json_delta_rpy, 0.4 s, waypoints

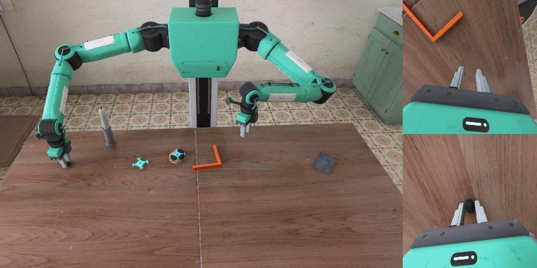R 518 -635 17, 0 0 -100, -100 7 0, 25. L 441 187 137, 0 0 -100, -81 59 0, 31. Base. Camera 1443 -4 989, -76 -1 -65, 0 100 0

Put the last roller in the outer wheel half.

{"right": {"position": {"x": 0.0, "y": 0.2, "z": 7.8}, "rotation": {"roll": 0.1, "pitch": 0.1, "yaw": -0.5}, "grip": 0.09}, "left": {"position": {"x": 0.0, "y": 0.2, "z": -0.1}}}
